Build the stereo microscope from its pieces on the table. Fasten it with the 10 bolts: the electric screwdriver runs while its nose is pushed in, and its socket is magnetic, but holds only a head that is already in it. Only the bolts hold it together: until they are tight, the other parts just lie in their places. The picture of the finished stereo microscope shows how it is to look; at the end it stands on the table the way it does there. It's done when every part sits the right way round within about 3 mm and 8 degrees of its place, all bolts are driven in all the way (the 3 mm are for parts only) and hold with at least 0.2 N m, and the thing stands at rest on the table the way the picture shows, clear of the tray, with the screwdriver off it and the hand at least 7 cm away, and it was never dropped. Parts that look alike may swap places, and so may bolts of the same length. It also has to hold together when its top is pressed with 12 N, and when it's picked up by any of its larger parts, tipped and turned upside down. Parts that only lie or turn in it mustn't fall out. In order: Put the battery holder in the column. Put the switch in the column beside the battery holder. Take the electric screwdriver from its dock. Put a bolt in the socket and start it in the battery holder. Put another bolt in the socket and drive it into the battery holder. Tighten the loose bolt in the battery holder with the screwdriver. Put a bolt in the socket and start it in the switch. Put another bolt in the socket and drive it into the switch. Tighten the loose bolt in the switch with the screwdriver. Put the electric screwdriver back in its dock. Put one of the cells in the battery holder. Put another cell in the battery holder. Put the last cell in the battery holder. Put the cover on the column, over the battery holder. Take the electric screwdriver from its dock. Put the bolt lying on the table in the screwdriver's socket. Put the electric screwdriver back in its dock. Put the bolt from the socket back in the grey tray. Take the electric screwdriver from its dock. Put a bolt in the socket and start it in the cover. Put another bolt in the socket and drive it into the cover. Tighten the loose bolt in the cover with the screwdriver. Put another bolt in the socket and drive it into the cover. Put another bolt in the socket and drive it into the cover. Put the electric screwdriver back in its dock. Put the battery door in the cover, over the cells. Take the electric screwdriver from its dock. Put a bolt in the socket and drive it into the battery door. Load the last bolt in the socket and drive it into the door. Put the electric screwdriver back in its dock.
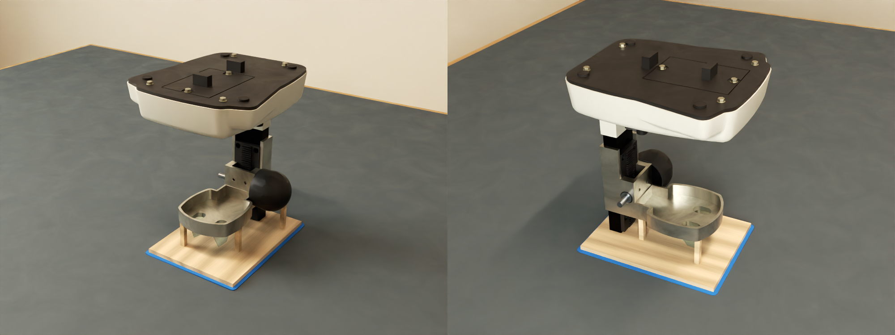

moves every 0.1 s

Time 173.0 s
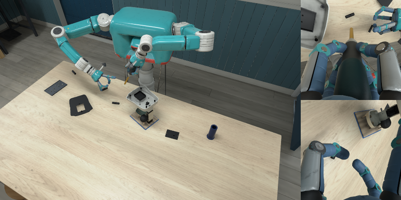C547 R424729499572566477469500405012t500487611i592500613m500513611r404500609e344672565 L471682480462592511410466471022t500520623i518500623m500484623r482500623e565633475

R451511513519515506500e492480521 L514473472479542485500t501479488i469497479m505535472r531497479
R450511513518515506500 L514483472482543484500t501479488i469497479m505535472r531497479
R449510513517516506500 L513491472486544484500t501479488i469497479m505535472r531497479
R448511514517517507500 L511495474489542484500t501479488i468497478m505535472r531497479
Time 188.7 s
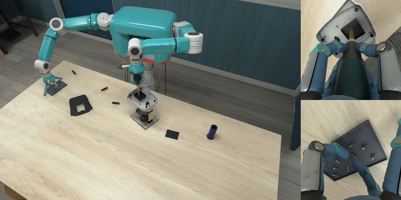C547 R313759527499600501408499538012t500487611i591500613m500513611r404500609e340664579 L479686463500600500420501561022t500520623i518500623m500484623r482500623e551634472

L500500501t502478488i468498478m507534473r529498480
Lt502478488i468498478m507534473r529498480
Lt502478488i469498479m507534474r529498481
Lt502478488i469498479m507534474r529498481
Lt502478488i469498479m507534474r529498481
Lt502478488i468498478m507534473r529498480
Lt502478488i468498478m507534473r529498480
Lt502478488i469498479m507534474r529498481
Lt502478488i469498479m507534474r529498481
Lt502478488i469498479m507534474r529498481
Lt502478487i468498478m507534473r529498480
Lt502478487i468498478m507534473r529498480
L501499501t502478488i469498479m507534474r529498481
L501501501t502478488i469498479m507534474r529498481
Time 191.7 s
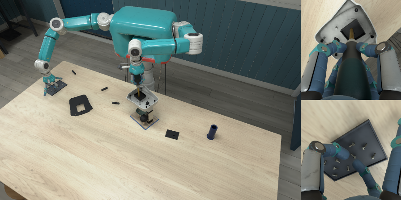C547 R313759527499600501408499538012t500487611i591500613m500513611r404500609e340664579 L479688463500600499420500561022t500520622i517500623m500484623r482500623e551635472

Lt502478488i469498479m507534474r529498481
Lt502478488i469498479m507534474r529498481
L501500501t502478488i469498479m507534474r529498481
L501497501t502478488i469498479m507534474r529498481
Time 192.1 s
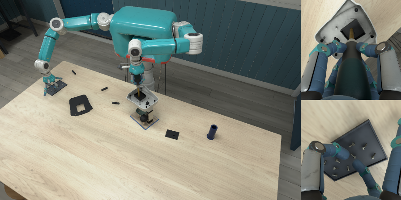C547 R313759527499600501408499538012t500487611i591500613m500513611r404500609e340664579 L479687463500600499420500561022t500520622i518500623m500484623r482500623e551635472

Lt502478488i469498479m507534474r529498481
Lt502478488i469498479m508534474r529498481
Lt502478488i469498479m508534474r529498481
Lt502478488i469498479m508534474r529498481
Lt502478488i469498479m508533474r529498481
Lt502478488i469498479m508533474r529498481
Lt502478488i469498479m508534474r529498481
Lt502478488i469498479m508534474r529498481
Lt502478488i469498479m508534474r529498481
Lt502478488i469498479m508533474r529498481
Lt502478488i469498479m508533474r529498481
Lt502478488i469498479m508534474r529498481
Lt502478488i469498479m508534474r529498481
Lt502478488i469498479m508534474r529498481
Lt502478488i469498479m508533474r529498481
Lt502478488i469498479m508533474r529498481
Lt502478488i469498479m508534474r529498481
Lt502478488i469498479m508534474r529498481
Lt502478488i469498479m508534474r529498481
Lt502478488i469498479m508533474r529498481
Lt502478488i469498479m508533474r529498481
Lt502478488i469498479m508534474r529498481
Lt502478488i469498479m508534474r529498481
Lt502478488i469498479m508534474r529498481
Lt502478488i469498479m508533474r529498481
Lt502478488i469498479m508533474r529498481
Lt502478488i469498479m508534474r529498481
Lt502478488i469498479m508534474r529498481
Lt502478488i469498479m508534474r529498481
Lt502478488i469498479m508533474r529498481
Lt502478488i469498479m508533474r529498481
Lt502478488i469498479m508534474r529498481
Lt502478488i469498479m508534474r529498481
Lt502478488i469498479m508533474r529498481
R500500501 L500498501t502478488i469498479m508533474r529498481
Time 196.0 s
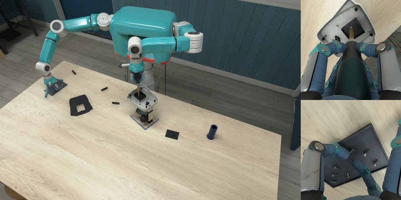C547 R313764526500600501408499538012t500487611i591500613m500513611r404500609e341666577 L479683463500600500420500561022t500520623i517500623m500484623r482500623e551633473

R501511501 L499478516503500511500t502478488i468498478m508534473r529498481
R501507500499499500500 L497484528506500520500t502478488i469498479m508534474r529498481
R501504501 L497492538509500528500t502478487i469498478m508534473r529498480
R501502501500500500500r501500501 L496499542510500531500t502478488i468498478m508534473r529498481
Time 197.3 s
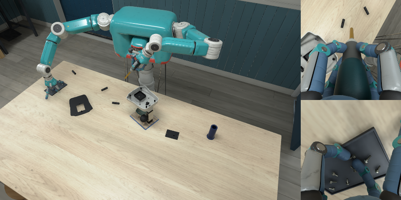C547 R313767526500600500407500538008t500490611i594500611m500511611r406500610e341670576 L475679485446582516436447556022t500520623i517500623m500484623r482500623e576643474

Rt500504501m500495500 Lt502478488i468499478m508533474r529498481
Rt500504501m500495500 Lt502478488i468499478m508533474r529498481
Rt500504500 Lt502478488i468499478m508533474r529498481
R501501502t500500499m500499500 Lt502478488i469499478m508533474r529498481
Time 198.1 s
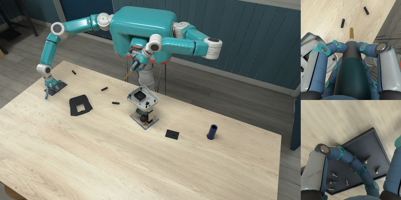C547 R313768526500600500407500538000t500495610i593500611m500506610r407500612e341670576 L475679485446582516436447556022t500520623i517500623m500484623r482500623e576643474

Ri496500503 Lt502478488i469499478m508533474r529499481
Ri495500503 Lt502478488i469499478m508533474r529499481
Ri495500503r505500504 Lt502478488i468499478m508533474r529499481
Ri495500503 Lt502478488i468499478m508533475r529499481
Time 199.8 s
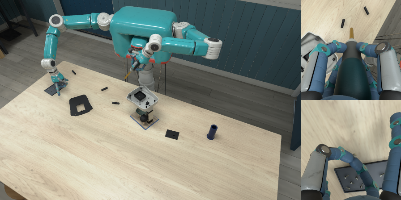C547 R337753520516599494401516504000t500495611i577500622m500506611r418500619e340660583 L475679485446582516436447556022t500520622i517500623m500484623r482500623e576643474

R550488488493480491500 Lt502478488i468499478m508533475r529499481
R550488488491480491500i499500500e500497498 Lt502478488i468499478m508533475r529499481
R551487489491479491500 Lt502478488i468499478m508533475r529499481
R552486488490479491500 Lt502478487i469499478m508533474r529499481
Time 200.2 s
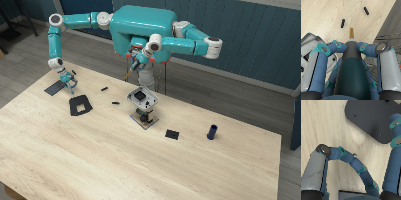C547 R360748515531594490408527471000t500495611i575500622m500506611r416500618e340659582 L475679485446582516436447556022t500520623i517500623m500484623r482500623e576643474

R552486487489480491500 Lt502478487i469499478m508533474r529499481
R550486486488481492500 Lt502478488i468499478m508533475r529499481
R550488487488481492500 L501497501t502478488i468499478m508533475r529499481
R550488488487481492500e501507488 Lt502478488i468499478m508533475r529499481
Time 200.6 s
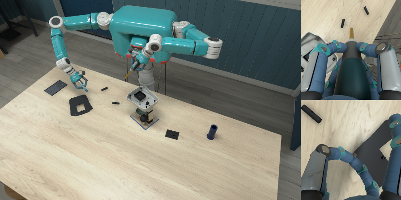C547 R382743509546587485425530441000t500495611i575500622m500506611r415500618e340662579 L475679485446582516436447556022t500520623i517500623m500484623r482500623e576643474

R551487488486482493500 Lt502478487i469499478m508533474r529499481e501500501
R550486488485483493500 Lt502478487i469499478m508533474r529499481
R551485488484483493500 Lt502478488i468499478m508533475r529499481
R553488491484483493500 Lt502478488i468499478m508533475r529499481
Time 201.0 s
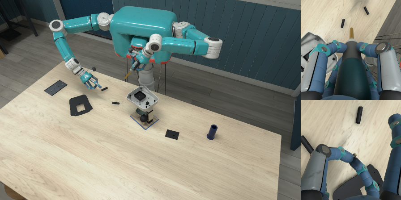C547 R405738504560578480447520418000t500495611i575500622m500506611r415500618e341665573 L475679485446582516436447556022t500520623i517500623m500484623r482500623e576643475

R552487491484484494500 Lt502478488i468499478m508533475r529499481
R552486491483484494500 Lt502478487i469499478m508533474r529499481
R552486491482485494500 Lt502478487i469499478m508533474r529499481
R552486490481486494500 Lt502478488i468499478m508533475r529499481
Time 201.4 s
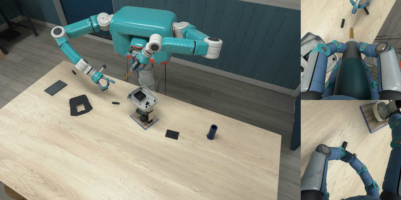C547 R428732499571566477469501405000t500495611i575500622m500506611r415500618e344673565 L475679485446582516436447556022t500520622i517500623m500484623r482500623e576643475

R549487490482487495500 Lt502478488i468499478m508533475r529499481
R539490491485490496500e512513479 Lt502478488i468499478m508533475r529499481
R528493493490493497500 Lt502478487i469499478m508533474r529499481
R513496497495497498500 Lt502478487i469499478m508533474r529499481
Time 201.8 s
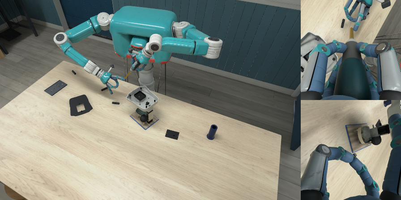C547 R443729496578558475482484403000t500495611i575500622m500506611r415500618e349679556 L475679485446582516436447556022t500520622i517500623m500484623r482500623e576642475

Lt502478488i468499478m508533475r529499481
Lt502478488i468499478m508533475r529499481
Lt502478488i468499478m508533475r529499481
Lt502478487i469499478m508533474r529499481
Rt500510491m500483485 L500499501t502478487i469499478m508533474r529499481
Rt500513488m500480480 L496504503t502478488i468499478m508533475r529499481
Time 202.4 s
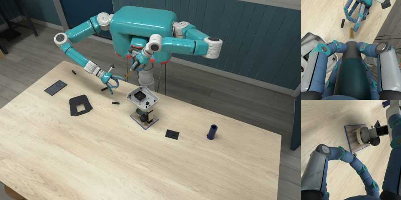C547 R443729496578557475481483403000t500495611i575500622m500506611r415500618e350679556 L475679485446582516436447556022t500520622i517500623m500484623r482500623e576643474

L491512505t502478488i468499478m508533475r529499481
Rm500479479 L485520507t502478488i468499478m508533475r529499481
L482526508t502478487i469499478m508533474r529499481
L483525508t502478487i469499478m508533474r529499481
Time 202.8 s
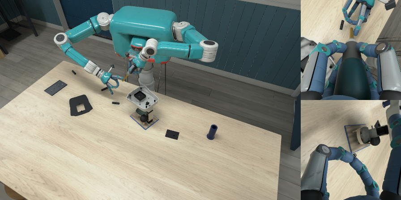C547 R443729496578557475481483403000t500496611i575500622m500506611r415500618e349679556 L469688487446582516436447556022t500520622i517500623m500484623r482500623e570647472

L486520507t502478488i468499478m508533475r529499481
R501498501 L491512505t502478488i468499478m508533475r529499481
L495507503t502478488i468499478m508533475r529499481
Lt502478488i469499478m508533475r529499481
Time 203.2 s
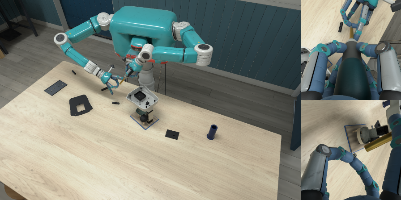C547 R443729496578557475481483403000t500496611i575500622m500506611r415500618e350679556 L464696489446582516436447556022t500520623i517500623m500484623r482500623e565650470

Lt502478488i469499478m508533475r529499481
Lt502478488i468499478m509533475r529499481
Lt502478488i468499478m509533475r529499481
Lt502478488i468499478m509533475r529499481
Lt502478488i468499478m509533475r529499481
Lt502478488i469499478m509533475r529499481
Lt502478488i469499478m509533475r529499481
Lt502478488i468499478m509533475r529499481
Lt502478488i468499478m509533475r529499481
Lt502478488i468499478m509533475r529499481
Lt502478488i468499478m509533475r529499481
Lt502478488i469499478m509533475r529499481
Lt502478488i469499478m509533475r529499481
Lt502478488i468499478m509533475r529499481
Lt502478488i468499478m509533475r529499481
Lt502478488i468499478m509533475r529499481
Lt502478488i468499478m509533475r529499481
Lt502478488i469499478m509533475r529499481
Lt502478488i469499478m509533475r529499481
Lt502478488i468499478m509533475r528499481
Lt502478488i468499478m509533475r528499481
Lt502478488i468499478m509533475r529499481
Lt502478488i468499478m509533475r529499481
Lt502478488i468499478m509533475r529499481
Lt502478488i468499478m509533475r529499481
L499499500t502478488i468499478m509533475r529499481
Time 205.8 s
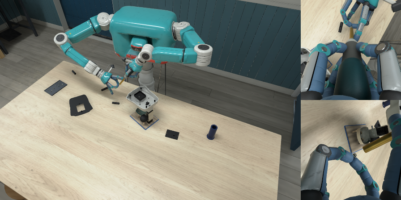C547 R443729496578557475481483403000t500496611i575500622m500506611r415500618e350679556 L464696489446582516436447556022t500520623i517500623m500484623r482500623e565651470

L498500500t502478488i468499478m509533475r529499481
L497501501t502478488i468499478m509533475r529499481
L497501502t502478488i468499478m509533475r529499481
L498502502t502478488i468499478m509533475r529499481
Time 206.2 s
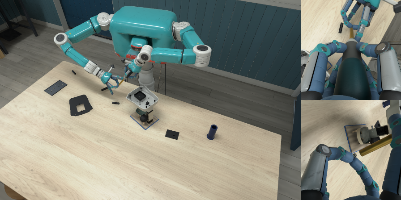C547 R443729496578557475481483403000t500496611i575500622m500506611r415500618e350679556 L463697489446582516436447556022t500520623i517500623m500484623r482500623e564651470

L498501501t502478488i468499478m509533475r529499481
L498500501t502478488i468499478m509533475r529499481
L498499501t502478488i468499478m509533475r529499481
L499499501t502478488i468499478m509533475r529499481
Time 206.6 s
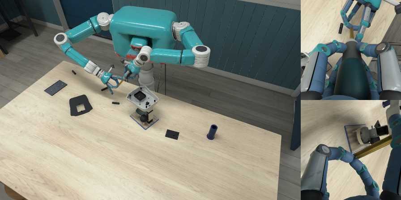C547 R443729496578557475481483403000t500496611i575500622m500506611r415500618e350679556 L462699489446582516436447556022t500520623i517500623m500484623r482500623e563652470

L500498502t502478488i468499478m509533475r529499481
L501498503504494499500t502478488i468499478m509533475r529499481
L501498503512482497500t502478488i469499478m509533475r529499481e501495501
L501499503519470494500t502478488i469499478m509533475r529499481
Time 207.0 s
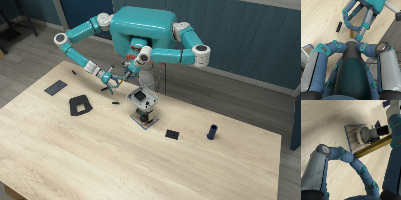C547 R443729496578557475481483403000t500496611i575500622m500506611r415500618e349680556 L462699489445582516426444536022t500520623i517500623m500484623r482500623e563651470

L501499504524462492500t502478488i468499478m509533475r529499481
R500496500 L501497503526458492500t502478488i468499478m509533475r529499481
L501498503528456492500t502478488i469499479m509533475r529499481
L500498503527459493500t502478488i469499479m509533475r529499481
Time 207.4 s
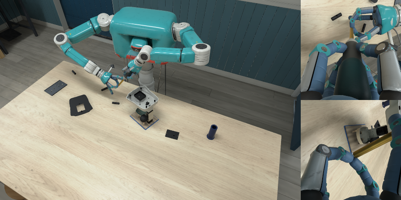C547 R443729496578557475481483403000t500496611i575500622m500506611r415500618e349680556 L462699490446583515419453464022t500520623i517500623m500484623r482500623e563649470

L499497503524462493500t502478488i469499479m509533475r529499481
L499497502518472495500t502478488i469499479m509533475r529499481
L500497502509486498500t502478488i469499479m509533475r529499481
Rt500513489 Lt502478488i469499479m509533475r528499481
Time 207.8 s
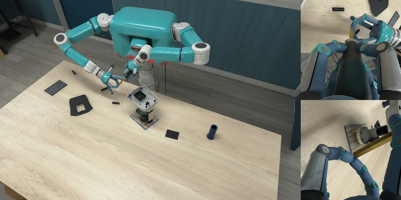C547 R443729496578557475481483403000t500496611i575500622m500506611r415500618e349680556 L462699491446583514434469431022t500520623i518500623m500484623r482500623e562648470

Lt502478488i469499479m509533475r528499481
Lt502478488i469499479m509533475r529499481
Lt502478488i469499479m509533475r528499481
Rm500479478 Lt502478488i469499479m509533475r528499481
Lt502478488i469499479m509533475r528499481
Lt502478488i469499479m509533475r528499481
Lt502478488i469499479m509533475r528499481
Lt502478488i469499479m509533475r528499481
Lt502478488i469499479m509533475r528499481
Lt502478488i469499479m509533475r528499481
Lt502478488i469499479m509533475r528499481
Lt502478488i469499479m509533475r528499481
Lt502478488i469499479m509533475r528499481
Lt502478488i469499479m509533475r528499481
Lt502478488i469499479m509533475r528499481
Lt502478488i469499479m509533475r528499481
Lt502478488i469499479m509533475r528499481
Lt502478488i469499479m509533475r528499481
Lt502478488i469499479m509533475r528499481
Lt502478488i469499479m509533475r528499481
Lt502478488i469499479m509533475r528499481
Lt502478488i469499479m509533475r528499481
Lt502478488i469499479m509533475r528499481
Lt502478488i469499479m509533475r528499481
Lt502478488i469499479m509533475r528499481
Lt502478488i469499479m509533475r528499481
Lt502478488i469499479m509533475r528499481
R501499501t500511491m500481482 Lt502478488i469499479m509533475r528499481
Rt500505496m500491493 Lt502478488i469499479m509533475r528499481
Rt500499500m500501500 Lt502478488i469499479m509533475r528499481
Rt500498500m500502500 Lt502478487i469499479m509533475r528499481
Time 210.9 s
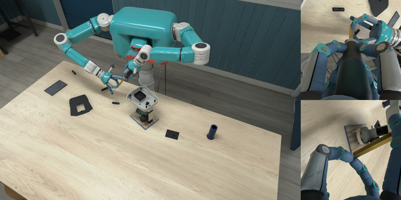C547 R443729496578557475481483403000t500495611i575500622m500506611r415500618e349680556 L462699491446583514434468432022t500520623i518500623m500484623r482500623e562648470

Rt500496500m500503500 Lt502478487i469499479m509533475r528499481
Rt500496500m500505500 Lt502478488i469499479m509533475r528499481
Rt500493500i509500496m500505500r495500497 Lt502478487i469499478m509533475r528499481
Rt500495500i514500492 Lt502478487i468499478m509533475r529499481
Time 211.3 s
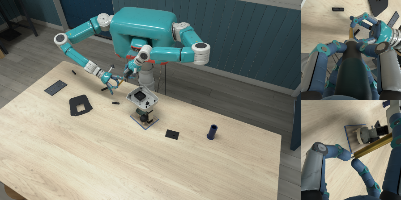C547 R443729496578557475481483403008t500489611i579500620m500511611r414500617e349680556 L462699491445583514434468432022t500520623i517500623m500484623r482500623e562648470

Ri512500493r491500493 Lt502478487i469499478m509533475r529499481
Ri511500493 Lt502478488i469499479m509533475r529499481
Ri508500494r494500496 Lt502478488i469499479m509533475r529499481
R499497501i507500495 L501496501t502478487i469499478m509533475r529499481
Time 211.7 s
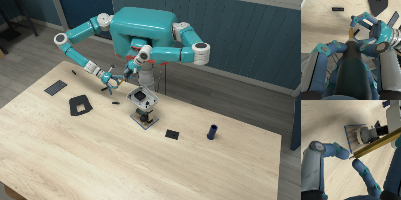C547 R443729496578557475481483403012t500487611i592500612m500512611r408500612e349680556 L462699491445583514434468432022t500520623i517500623m500484623r482500623e562648470

R498496501i504500496r497500497 L502494500t502478487i469499478m509533475r529499481
R492492503i503500497r496500496 L507487498499501500500t502478487i469499478m509533475r529499481
R484489506502501501500 L513479495498503499500t502478487i469499478m509533475r529499481
R473494511509506502500 L516471489491512496500t502478487i469499478m509533475r529499481
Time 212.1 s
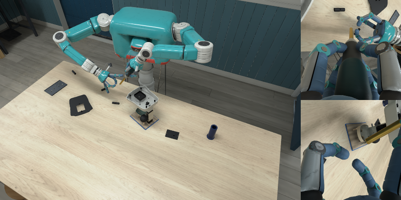C547 R438726497577559475480486403012t500487611i593500611m500512611r405500609e347678559 L466693489447584514431467435022t500520622i517500623m500484623r482500623e565646471

R463502516516512502500i502500498e488479524 L517466483484523492500t502478487i469499478m509533475r529499481e502476505
R456507520521516502500i502500498 L517464478479533489500t502478487i469499478m509533475r529499481
R454509522523518503500i502500498 L517464475478539487500t502478487i469499479m509533475r529499481
R454511523524520504500i504500496 L517473474480542485500t502478487i469499478m509533475r529499481
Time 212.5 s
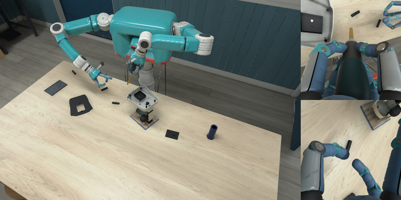C547 R419730505568569477456514411012t500487611i591500613m500512611r404500608e342669571 L474679479468594509406469488022t500520622i517500623m500484623r482500623e564637473

R454511523524521504500 L517482473482543484500t502478487i469499478m509533475r529499481
R454512523523522504500 L516490473485543484500t502478487i469499478m509533475r529499481
R454512523521522505500 L515495474489542484500t502478487i469499478m509533475r529499481
R452512524520523505500e498480522 L511503480493533487500t502478487i469499478m509533475r529499481
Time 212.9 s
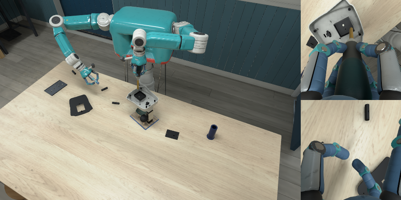C547 R398737515556580482429536440012t500487611i592500612m500512611r404500608e340661582 L481677467495600501414495550022t500520622i517500623m500484623r482500623e556634473

R451511525519524505500 L506511489496520492500t502478487i469499478m509533475r529499481
R450511524518525506500 L503513496498509496500t502478487i469499478m509533474r529499481
R450512523518525506500 L502512500t502478487i469499478m509533474r529499481
R450511521517526506500 L501506501t502478487i469499478m509533474r529499481
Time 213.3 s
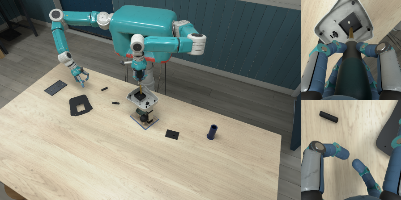C547 R376742525543589486411541481012t500487611i592500612m500512611r404500608e340654591 L482683465500600500421500561022t500520622i517500623m500484623r482500623e554635472

R452513521516526507500 Lt502478487i469499478m509533475r529499481
R452513522514527508500 Lt502478487i469499478m509533475r529499481
R453512522513528508500 Lt502478487i469499478m509533475r529499481
R452510522512528508500 Lt502478488m509533475r529499481
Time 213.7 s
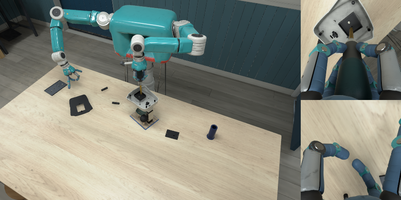C547 R357748533530595490408531522012t500487611i592500612m500512611r404500608e340652595 L482683465500600500420500561022t500520622i517500623m500484623r482500623e555636471

R451510522511528508500 Lt502478488m509533475r529499481
R450511523510529509500 Lt502478487i469499478m509533475r529499481
R450513523509529509500 Lt502478487i469499478m509533475r529499481
R452512522507529509500 L500497501t502478487i469499478m509533475r529499481
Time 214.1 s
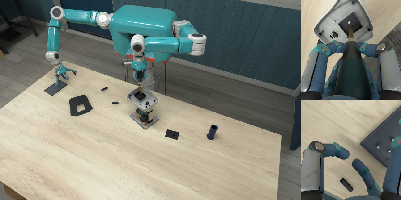C547 R332755544513599496427512567012t500487611i592500612m500512611r404500608e340652597 L482683465500600500420500561022t500520623i517500623m500484623r482500623e555635472

R454511522506529510500 Lt502478487i469499478m509533475r529499481
R461509519505525509500 Lt502478487i469499478m509533475r529499481
R470507516503519507500 Lt502478487i469499478m509533475r529499481
R482504510502511504500 Lt502478487i469499478m509533475r529499481
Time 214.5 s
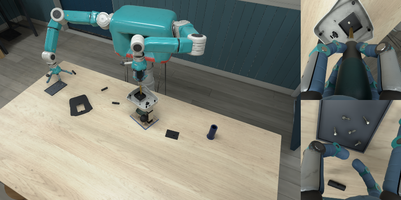C547 R317759551502600500451501587012t500487611i592500612m500512611r404500608e340654597 L482683465500600500420500561022t500520622i517500623m500484623r482500623e554635472

R493500504501504502500 Lt502478487i469499478m509533475r529499481
Lt502478487i469499478m509533475r529499481
Lt502478487i469499478m509533475r529499481
R501498501 Lt502478487i469499478m509533475r529499481
Lt502478487i469499478m509533475r529499481
Lt502478487i469499478m509533475r529499481
